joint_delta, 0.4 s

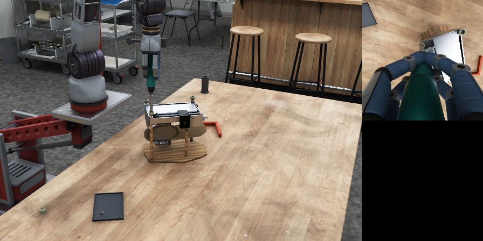R joints 23 5 109 0 66 -132, 698 -169 350, 0 0 -100, -34 94 0, 0, tips 21 -4 144, 18 7 146, -18 4 145, -18 -7 145. Torso joints 380. Base. Camera 1390 -1491 825, -36 84 -40, 91 41 2

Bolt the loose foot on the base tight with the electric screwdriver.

R500500507501492500500t498518488i500467477m500471480r500532478 B500500500
